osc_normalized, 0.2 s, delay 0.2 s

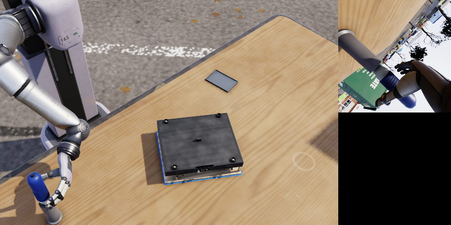R 590 -380 916, -4 -99 -15, 100 -5 1, 81, tips 13 -11 103, 18 89 104, 3 90 106, -10 90 102. Base. Camera 1145 -424 1788, -48 43 -77, 66 75 1

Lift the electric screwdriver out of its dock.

[0.000, -0.044, -0.027, 0.034, 0.103, 0.027, -0.99, 0.000, 0.000, 0.000, 0.000, 0.000, 0.000, 0.000, 0.000, 0.000, 0.000, 0.000, 0.000, 0.000, 0.000, 0.000]
